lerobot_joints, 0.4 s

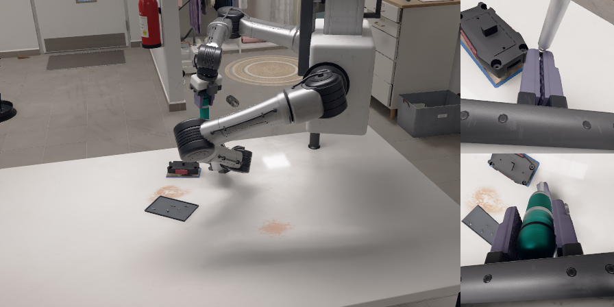R joints 98 22 -96 116 85 -95 -42, 441 -53 275, 20 -18 -96, -71 -71 -1, 32. L joints 75 15 -132 113 -29 -70 -61, 429 -40 65, 75 -59 -30, -62 -79 0, 2. Torso joints 329. Base. Camera 62 1579 948, 16 -87 -46, -99 -17 -2
{"right_j1.pos": 98.0, "right_j2.pos": 22.1, "right_j3.pos": -96.1, "right_j4.pos": 116.1, "right_j5.pos": 84.6, "right_j6.pos": -95.4, "right_j7.pos": -41.6, "right_grip.pos": 34, "left_j1.pos": 74.6, "left_j2.pos": 15.2, "left_j3.pos": -132.1, "left_j4.pos": 113.2, "left_j5.pos": -29.1, "left_j6.pos": -70.0, "left_j7.pos": -60.6, "left_grip.pos": 2, "t1.pos": 328.5, "forward.pos": 0.0, "left.pos": 0.0, "turn_left.pos": 0.0}

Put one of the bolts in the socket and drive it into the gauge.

{"right_j1.pos": 97.8, "right_j2.pos": 21.7, "right_j3.pos": -96.2, "right_j4.pos": 115.7, "right_j5.pos": 84.5, "right_j6.pos": -95.4, "right_j7.pos": -41.5, "right_grip.pos": 0, "left_j1.pos": 74.6, "left_j2.pos": 15.2, "left_j3.pos": -132.1, "left_j4.pos": 113.2, "left_j5.pos": -29.2, "left_j6.pos": -70.1, "left_j7.pos": -60.5, "left_grip.pos": 0, "t1.pos": 328.6, "forward.pos": -0.2, "left.pos": 0.0, "turn_left.pos": 0.0}
